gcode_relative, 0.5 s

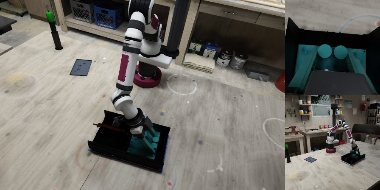R 400 178 803, -6 54 -84, 99 11 0, 50. Camera 760 214 1432, -67 -20 -72, -36 93 8

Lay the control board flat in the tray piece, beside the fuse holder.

G91 G1 X0.1 Y0.0 Z-0.5 A-0.1 B0.1 C0.0 S65.2
